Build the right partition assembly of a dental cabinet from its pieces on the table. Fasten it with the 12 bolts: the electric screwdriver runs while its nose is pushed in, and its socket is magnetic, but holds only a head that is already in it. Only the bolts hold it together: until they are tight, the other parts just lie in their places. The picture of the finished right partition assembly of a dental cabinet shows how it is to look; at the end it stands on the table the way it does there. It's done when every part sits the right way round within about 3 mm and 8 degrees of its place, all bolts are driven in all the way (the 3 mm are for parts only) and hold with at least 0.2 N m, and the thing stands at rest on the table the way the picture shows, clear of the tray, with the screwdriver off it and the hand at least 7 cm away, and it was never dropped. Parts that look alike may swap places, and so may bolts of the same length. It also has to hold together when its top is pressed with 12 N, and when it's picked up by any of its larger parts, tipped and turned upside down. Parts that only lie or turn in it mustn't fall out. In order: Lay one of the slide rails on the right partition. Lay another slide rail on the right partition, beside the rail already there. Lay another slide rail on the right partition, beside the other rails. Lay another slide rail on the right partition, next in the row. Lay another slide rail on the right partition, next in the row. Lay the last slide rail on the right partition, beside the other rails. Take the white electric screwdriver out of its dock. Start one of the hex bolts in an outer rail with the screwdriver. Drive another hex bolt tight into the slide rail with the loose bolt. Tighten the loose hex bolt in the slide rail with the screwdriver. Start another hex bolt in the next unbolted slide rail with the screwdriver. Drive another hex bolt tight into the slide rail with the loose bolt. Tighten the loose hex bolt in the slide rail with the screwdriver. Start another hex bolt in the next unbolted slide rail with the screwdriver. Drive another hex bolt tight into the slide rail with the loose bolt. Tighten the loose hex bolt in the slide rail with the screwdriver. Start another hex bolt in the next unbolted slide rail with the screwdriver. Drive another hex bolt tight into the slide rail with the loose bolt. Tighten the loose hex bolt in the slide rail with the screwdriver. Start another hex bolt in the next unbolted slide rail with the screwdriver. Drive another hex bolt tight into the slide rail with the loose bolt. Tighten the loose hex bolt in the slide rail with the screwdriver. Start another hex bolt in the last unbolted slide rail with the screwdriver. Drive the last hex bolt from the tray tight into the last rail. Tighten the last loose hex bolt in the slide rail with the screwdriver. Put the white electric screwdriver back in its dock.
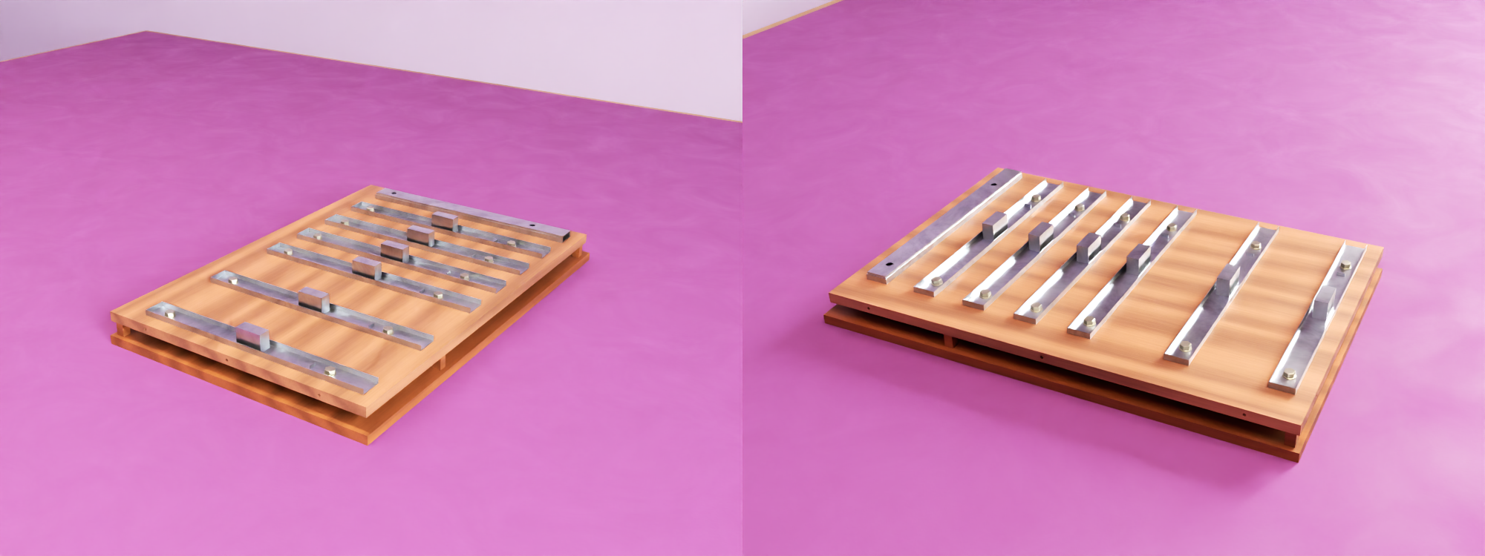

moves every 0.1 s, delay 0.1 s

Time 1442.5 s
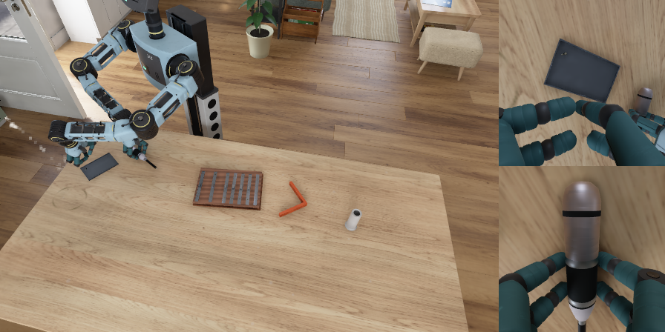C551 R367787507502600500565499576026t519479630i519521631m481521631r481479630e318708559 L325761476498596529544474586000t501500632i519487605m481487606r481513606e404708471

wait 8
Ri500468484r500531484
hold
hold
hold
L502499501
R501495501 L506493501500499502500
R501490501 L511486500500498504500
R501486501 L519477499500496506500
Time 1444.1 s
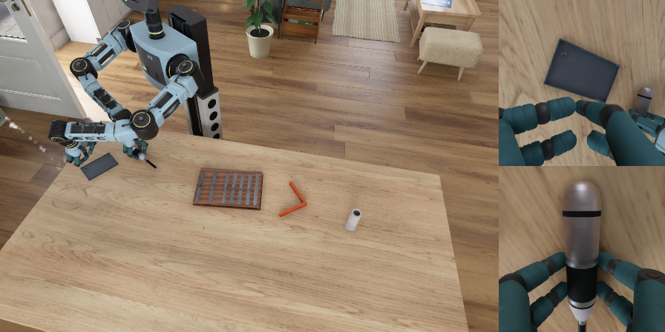C551 R367787507502600500565499576026t519479630i519521631m481521631r481479630e318708559 L325760476498596529544475586000t501500632i519487605m481487606r481513606e405708470

R501483502 L527472498500495508500
R500483502 L534470498500494509500
R501483503501501500500 L539471498500494509500
R504485507503503498500 L544472497500494509500
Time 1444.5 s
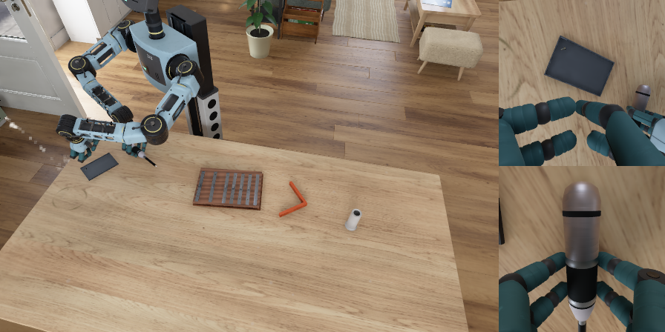C551 R367783507501600500565499576026t519479630i519521631m481521631r481479630e317706560 L332752475488595528541479589000t501500632i519487605m481487606r481513606e418708463

R508486514505506496500 L547474497500494510500
R517488527510512493500e496500504 L551478496500494509500
R526490538515517490500 L553481496500494509500
R533489545519522488500 L554484497500494509500
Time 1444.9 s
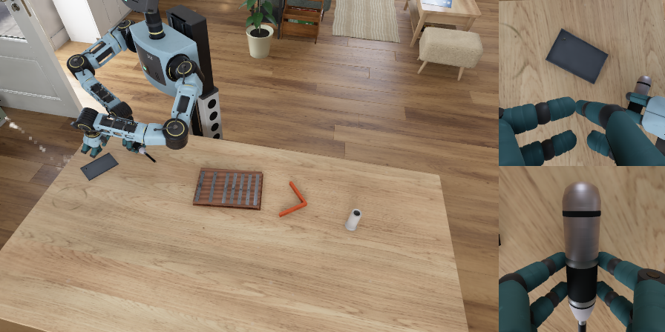C551 R370778511506600505570492571026t519479630i519521631m481521631r481479630e315705560 L347743473475593526536485592000t501500632i519487605m481487606r481513606e438708458

R539487547522525486500 L554488497500494509500
R543484545524527485500 L554491497500495508500
R546482540525528484500e500520508 L554494497500495508500
R548480533525529483500 L553497497500495507500
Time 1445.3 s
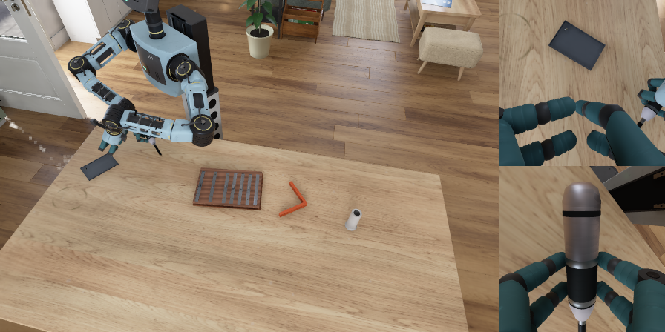C551 R382774526524594523583468545026t519479630i519521631m481521631r481479630e314710563 L365739471463590523531489594000t501500632i519487605m481487606r481513606e463704460

R548479527525529483500 L552500496500495507500
R547477519525529483500 L551502496500495508500
R545476512525529483500 L550504496500495508500
R544475505525529483500e507522507 L550506496500495508500e545456550
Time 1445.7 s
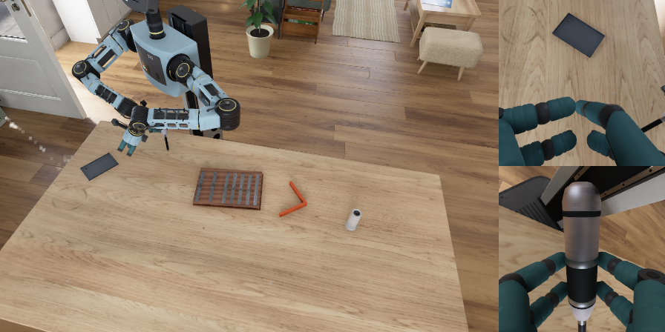C551 R399767536550579535583445505026t519479630i519521631m481521631r481479630e315717566 L382738469453586520526492596000t501500632i519487605m481487606r481513606e486691470

R542475498525529483500 L549508496500495507500
R540475489525529482500 L549510496500495508500
R538475483525530482500 L548512496500495508500
R534476476525530483500 L547514496500495508500
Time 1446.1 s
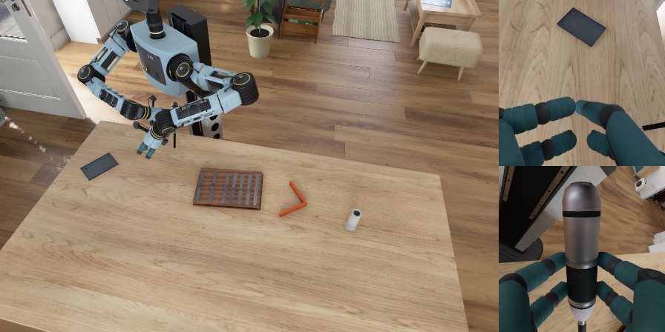C551 R414758535575557534566435463026t519479630i519521631m481521631r481479630e318724568 L398741468444581517522495597000t501500632i519487605m481487606r481513606e500677488

R530477469525530483500e513521506 L546517496500495507500
R526478463525530483500 L545520497499495507500
R522480457525530483500 L545523497499495507500
R517481453524530483500 L544526497499495508500
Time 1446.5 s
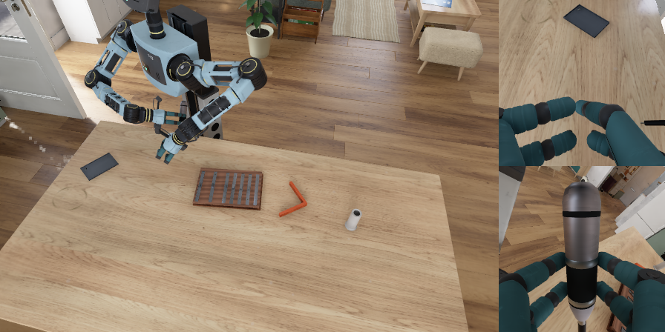C551 R425750525592534518536442427026t519479630i519521631m481521631r481479630e322731570 L414746466436576513516497599000t501500632i519487605m481487606r481513606e506674503

R512483448524530483500e517516502 L543530497499495508500
R507486444524530483500 L541534498499494508500
R502488440524530483500 L539538498500494508500
R497491439523529483500 L535540499500494508500
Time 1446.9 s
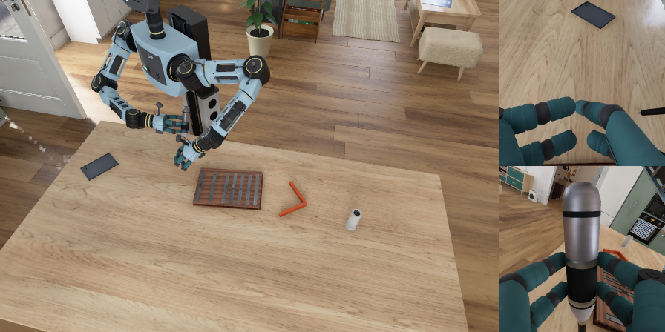C551 R430744507599514493499462407026t519479630i519521631m481521631r481479630e328737570 L428755464428569508510499599000t501500632i519487605m481487606r481513606e510679513

R493493440522528484500e519506494 L530540499499495508500
R492495447519524487500 L523535500499496507500
R492497457515519490500 L517529500499497505500
R494498473510512494500 L510519501
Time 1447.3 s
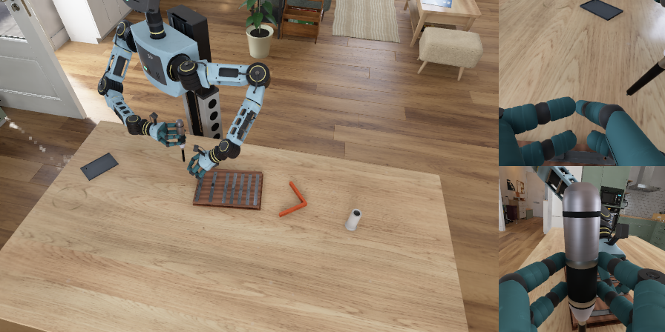C551 R428742486594502465465490407026t519479630i519521631m481521631r481479630e334739569 L438768463421561503504500600000t501500632i519487605m481487606r481513606e512688516

hold
R498499496
hold
hold
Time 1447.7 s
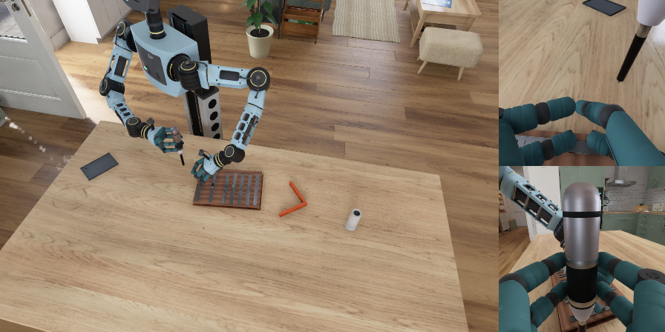C551 R427741479590501456456500410026t519479630i519521631m481521631r481479630e336739567 L441773463419559502502500600000t501500632i519487605m481487606r481513606e512692517

R500499501499501500500 L500499501500499500500
hold
hold
hold
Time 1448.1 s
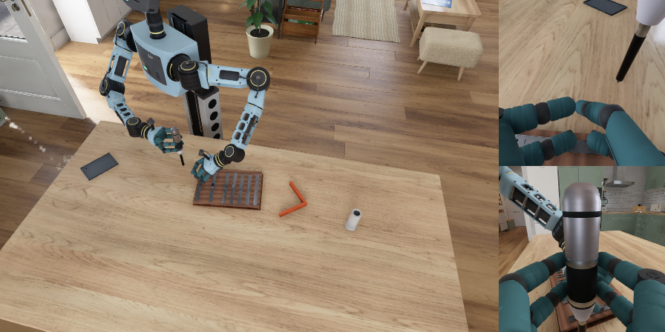C551 R427741479589501455455499411026t519479630i519521631m481521631r481479630e336739568 L441773463419559501502500600000t501500632i519487605m481487606r481513606e512692517

hold
B498502500
B493511500
B485524500
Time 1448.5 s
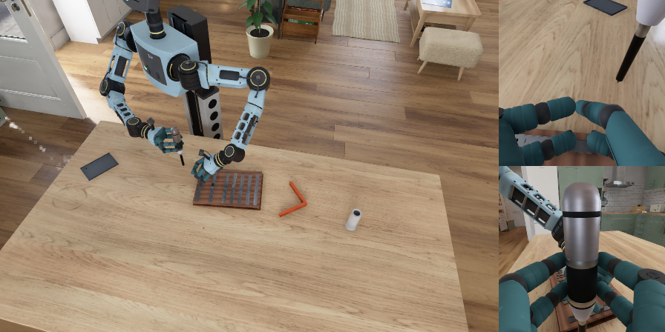C551 R427741479589500455455499411026t519479630i519521631m481521631r481479630e337739568 L442773463419559501502500600000t501500632i519487605m481487606r481513606e512692517

B479533500
B478534500
B482527500
R496498502500500499500 B491514500
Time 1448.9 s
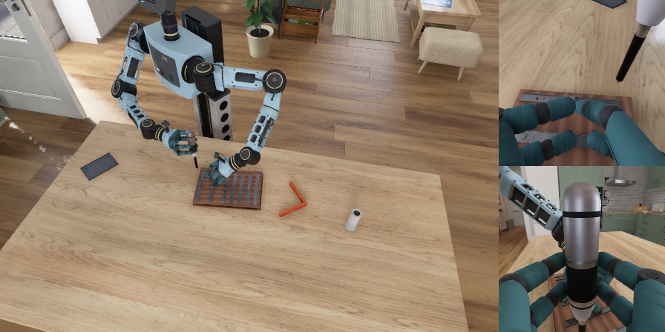C551 R445742474589501455455499411026t519479630i519521631m481521631r481479630e351739564 L459773459419559501501500600000t501500632i519487605m481487606r481513606e526692514

hold
hold
hold
hold
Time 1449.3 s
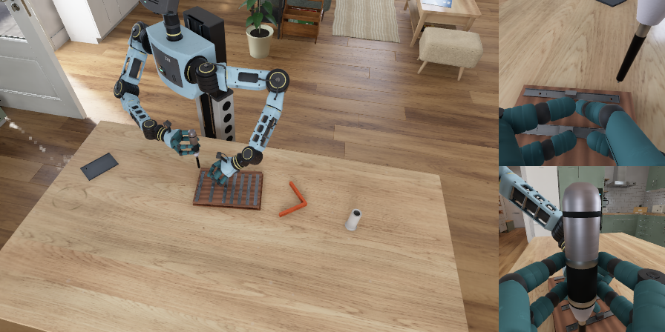C551 R444741475589500455455500411026t519479630i519521631m481521631r481479630e355740564 L459773459420560501502500600000t501500632i519487605m481487606r481513606e531692513

R505500500
hold
hold
hold
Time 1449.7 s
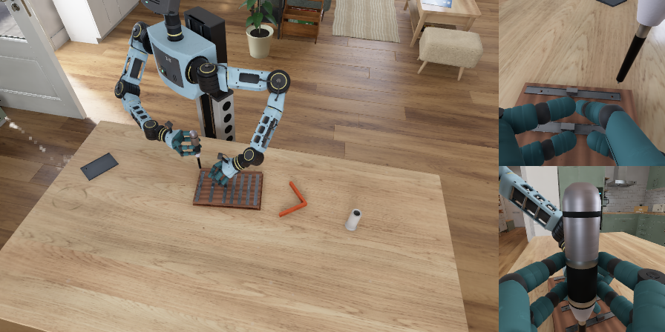C551 R446741474589500455455500411026t519479630i519521631m481521631r481479630e355739563 L460773458419559501501500600000t501500632i519487605m481487606r481513606e530692512

hold
hold
hold
hold
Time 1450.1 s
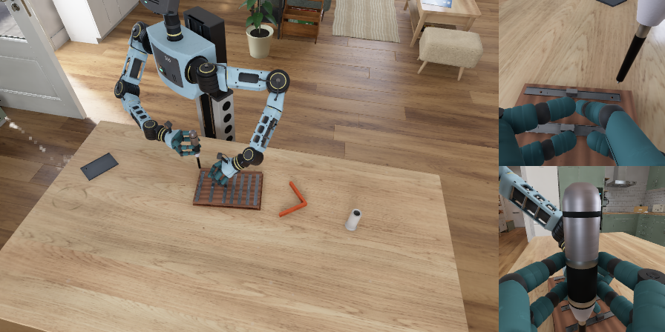C551 R446741474589500455455500411026t519479630i519521631m481521631r481479630e355739563 L460773458419559501502500600000t501500632i519487605m481487606r481513606e530692512

hold
hold
hold
hold
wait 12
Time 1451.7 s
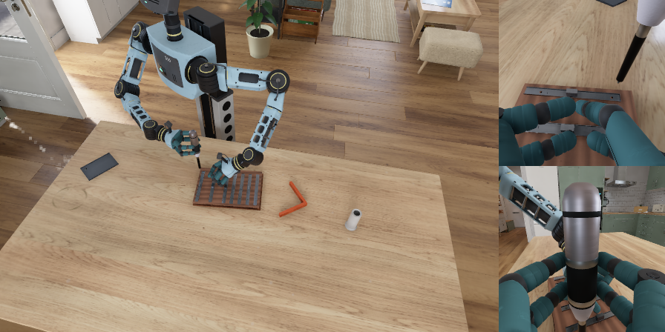C551 R445741474589500455455500411026t519479630i519521631m481521631r481479630e355739563 L460773458419559501502500600000t501500632i519487605m481487606r481513606e530692512

hold
hold
hold
hold
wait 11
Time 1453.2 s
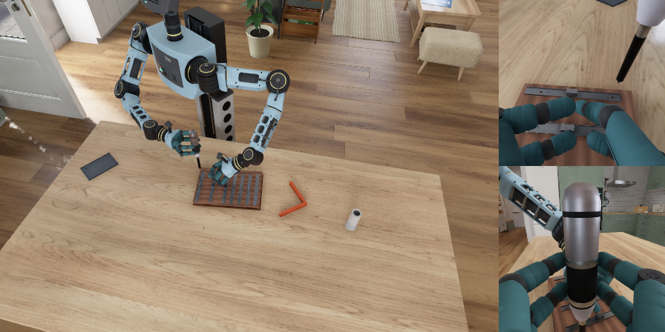C551 R445741474589500455455500411026t519479630i519521631m481521631r481479630e355739563 L460773458419559501502500600000t501500632i519487605m481487606r481513606e530692512

hold
hold
hold
hold
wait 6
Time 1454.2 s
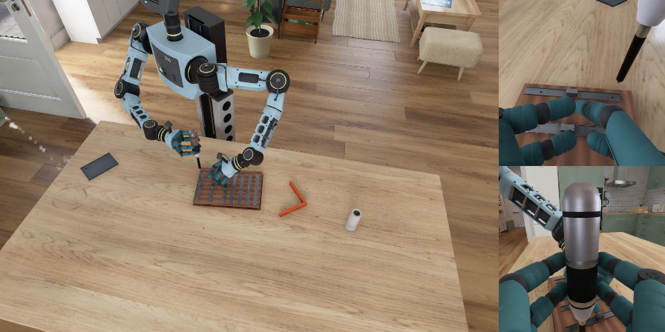C551 R445741474589500455455500411026t519479630i519521631m481521631r481479630e355739563 L460773458419559501502500600000t501500632i519487605m481487606r481513606e530692512

hold
hold
hold
hold
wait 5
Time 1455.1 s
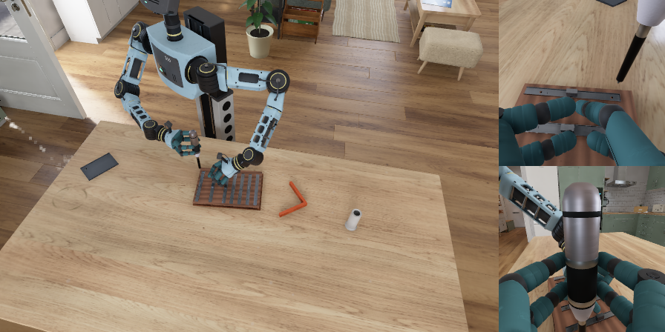C551 R445741474589500455455500411026t519479630i519521631m481521631r481479630e355739563 L460773458419559501502500600000t501500632i519487605m481487606r481513606e530692512

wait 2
R504502500 L501501501
R508506498 L502503501
R509510498 L504505500
R506511499 L505507500
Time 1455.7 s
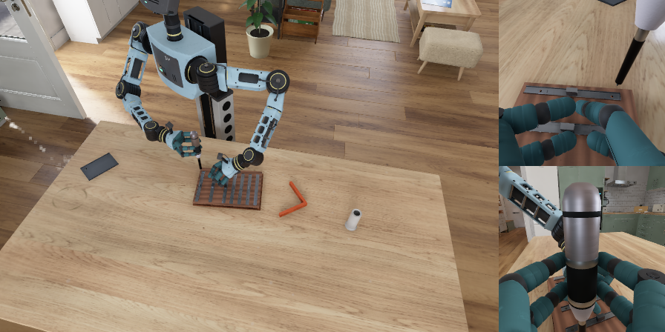C551 R447743474589500455455500411026t519479630i519521631m481521631r481479630e356740563 L460774458419559501502500600000t501500632i519487605m481487606r481513606e530692512

R503509500 L505508500
R501506501 L504508500
R500504501 L504507500
R500503501 L503506500
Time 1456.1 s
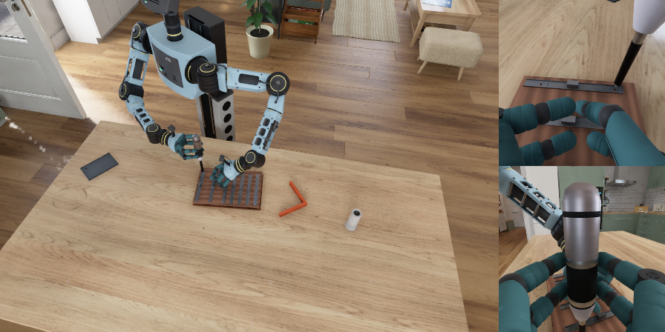C551 R448746473589500455455500411026t519479630i519521631m481521631r481479630e360741563 L462777458419559501502500600000t501500632i519487605m481487606r481513606e530694512

R500502502 L503504500
hold
hold
hold
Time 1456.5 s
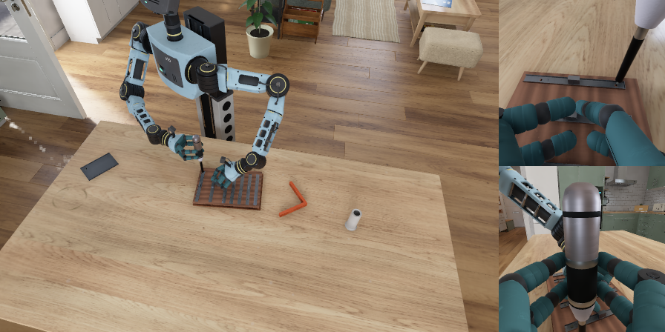C551 R448747473589500455455500411026t519479630i519521631m481521631r481479630e360742564 L463778457419559501502500600000t501500632i519487605m481487606r481513606e530695511

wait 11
R500499501
R500500501
R500501501
R500502501
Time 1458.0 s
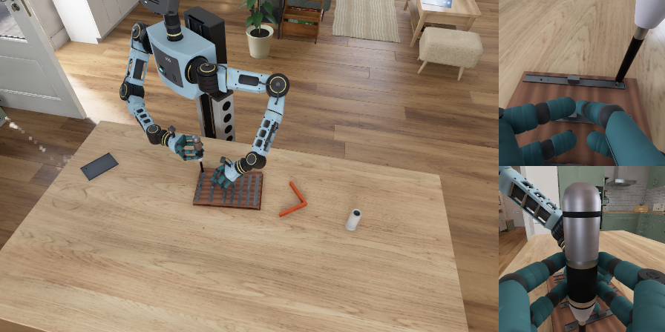C551 R448747473589500455455500411026t519479630i519521631m481521631r481479630e360742564 L463778457419559501501500600000t501500632i519487605m481487606r481513606e530695511

R499502501
R499502501
hold
R500501501
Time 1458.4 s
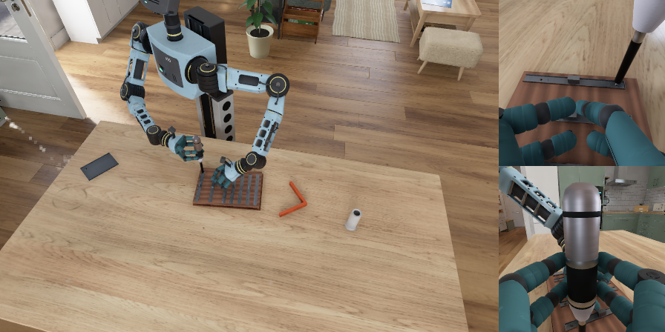C551 R448748473589500455455500411026t519479630i519521631m481521631r481479630e361742564 L463778457419559501501500600000t501500632i519487605m481487606r481513606e530695511

hold
R500501502
hold
hold
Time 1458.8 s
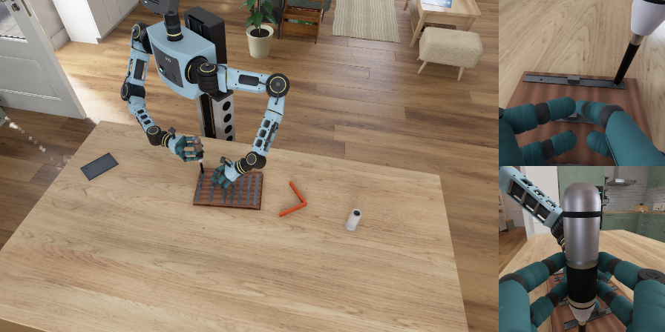C551 R448749473589500455455500411026t519479630i519521631m481521631r481479630e361743564 L463778457419559501502500600000t501500632i519487605m481487606r481513606e530695511

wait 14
R500499502
R500500502
hold
hold
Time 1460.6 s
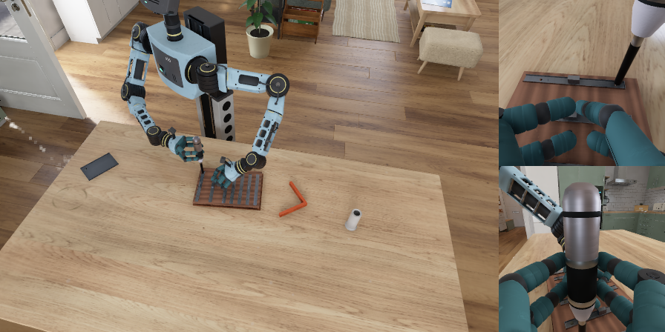C551 R448749473589500455455500411026t519479630i519521631m481521631r481479630e361743564 L463778457419559501502500600000t501500632i519487605m481487606r481513606e530695511

R500500501
hold
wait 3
R499499502
hold
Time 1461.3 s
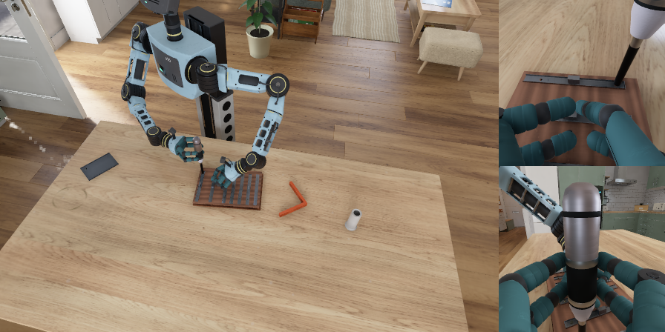C551 R448750473589500455455500411026t519479630i519521631m481521631r481479630e362743564 L463778457419559501502500600000t501500632i519487605m481487606r481513606e530695511

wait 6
R500498502
hold
R500499501
hold
R500500501
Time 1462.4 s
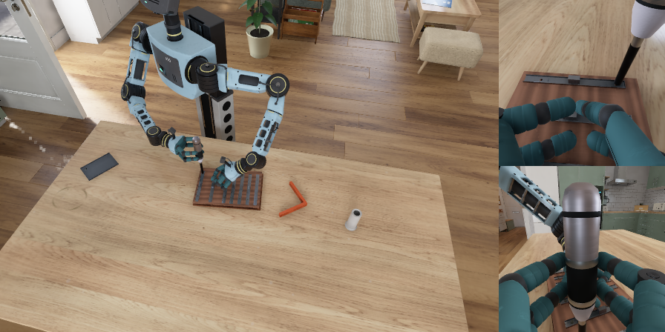C551 R448750473589500455455500411026t519479630i519521631m481521631r481479630e361743564 L463778457419559501502500600000t501500632i519487605m481487606r481513606e530695511

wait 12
R500500501
hold
R500501501
R500502501
R500503501
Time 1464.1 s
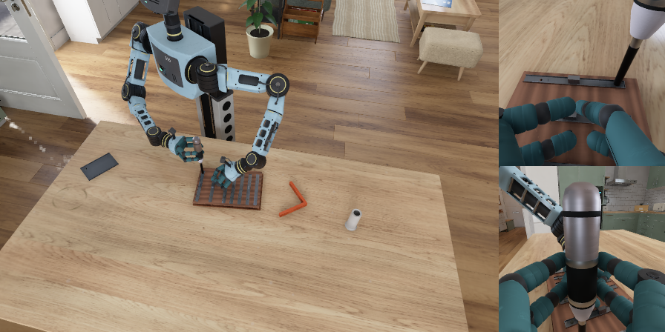C551 R448750473589500455455500411026t519479630i519521631m481521631r481479630e362743564 L463778458419559501501500600000t501500632i519487605m481487606r481513606e530695511

R500503501
R500503501
hold
hold
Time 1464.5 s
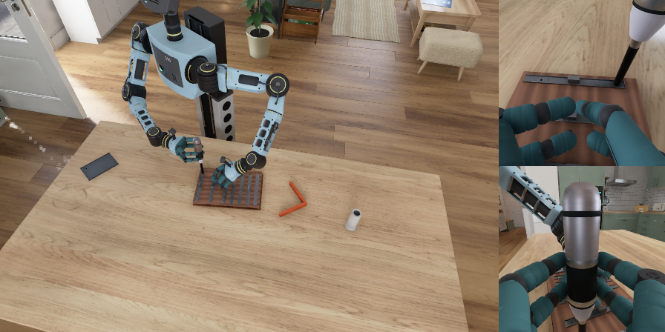C551 R448750473589500455455500411026t519479630i519521631m481521631r481479630e362743564 L463778458419559501502500600000t501500632i519487605m481487606r481513606e530695511

hold
hold
hold
hold
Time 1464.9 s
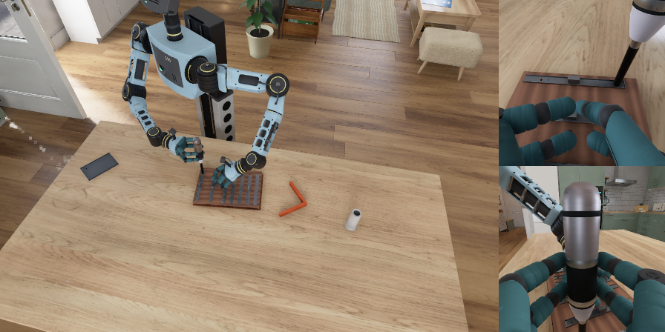C551 R448750473589500455455500411026t519479630i519521631m481521631r481479630e362743564 L463778458419559501502500600000t501500632i519487605m481487606r481513606e530695511

hold
hold
hold
hold
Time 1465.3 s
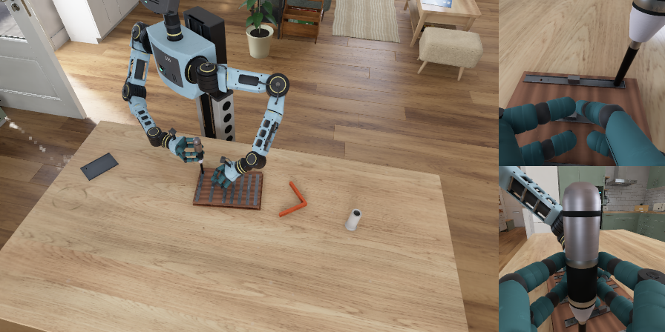C551 R448750473589500455455500411026t519479630i519521631m481521631r481479630e362743564 L463778458419559501502500600000t501500632i519487605m481487606r481513606e530695511

hold
hold
hold
hold
